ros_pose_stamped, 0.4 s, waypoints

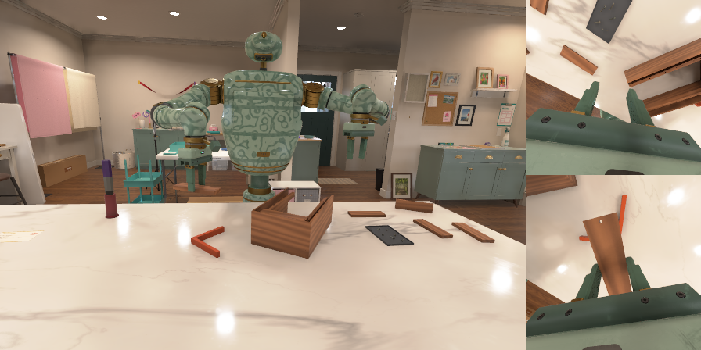R 543 -250 192, 0 -1 -100, 88 -47 0, 43. L 419 319 272, 0 -1 -100, 35 -94 0, 48. Base. Camera 1358 -132 417, -97 11 -23, 10 99 2
right_pose: {position: {x: 0.5428, y: -0.2499, z: 0.1919}, orientation: {x: 0.858, y: 0.513, z: -0.001, w: 0.002}}
right_gripper: {position: 0.0427}
left_pose: {position: {x: 0.4190, y: 0.3191, z: 0.2723}, orientation: {x: 0.984, y: 0.176, z: -0.002, w: 0.002}}
left_gripper: {position: 0.0477}
base: {forward: 0.0000, left: 0.0000, turn_left: 0.000}

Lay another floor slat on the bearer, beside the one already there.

right_pose: {position: {x: 0.5426, y: -0.2502, z: 0.1920}, orientation: {x: 0.858, y: 0.513, z: -0.001, w: 0.002}}
right_gripper: {position: 0.0327}
left_pose: {position: {x: 0.4189, y: 0.3188, z: 0.2724}, orientation: {x: 0.984, y: 0.176, z: -0.002, w: 0.002}}
base: {forward: 0.0000, left: 0.1020, turn_left: 0.000}
